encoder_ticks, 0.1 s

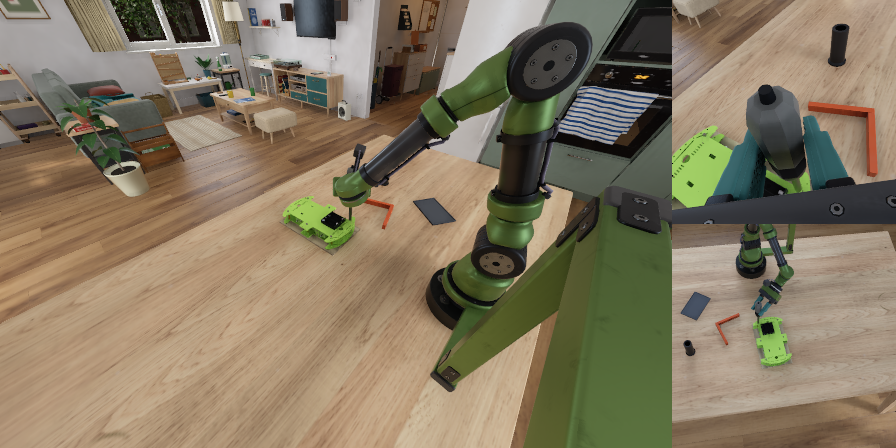R joints -9 11 18 129 -101 74 -68, 394 -18 186, 54 -68 -50, -78 -63 2, 36. Camera 36 439 553, 50 -54 -67, -73 -68 0
1947,2179,2248,3519,898,2886,1277,36

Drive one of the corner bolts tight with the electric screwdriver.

1948,2191,2246,3526,885,2882,1300,0
